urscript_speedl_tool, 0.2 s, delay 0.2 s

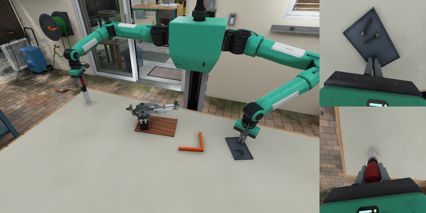R -560 582 1040, 1 100 0, -11 0 -99, 37. L 433 731 628, 0 100 1, -74 0 68, 5. Base. Camera 1510, -2 61 79, 100 3 0

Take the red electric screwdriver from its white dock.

speedl(in_tool([0.000, 0.000, 0.000, 0.00, 0.00, 0.00]), a=5) # right
rq_move(255) # right
speedl(in_tool([0.001, 0.000, 0.005, 0.00, 0.00, 0.00]), a=5) # left
rq_move(210) # left
set_base([0.000, 0.000, 0.00])
